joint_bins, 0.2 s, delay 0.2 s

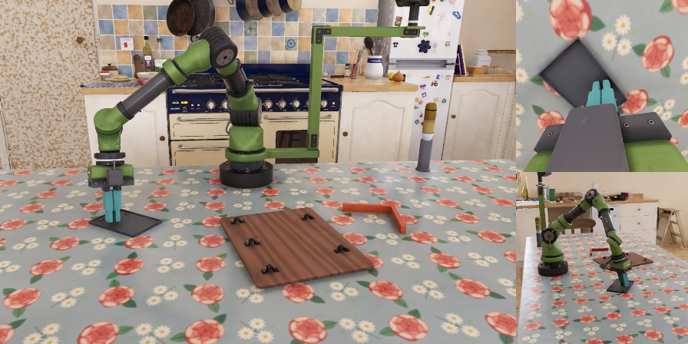R joints 14 49 -52 103 -99 -63 72, 313 -339 24, 23 0 -97, 45 -88 11, 6. Camera 1259 -83 433, -95 9 -31, 9 100 1

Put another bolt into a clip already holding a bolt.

129 129 129 128 129 128 127 1
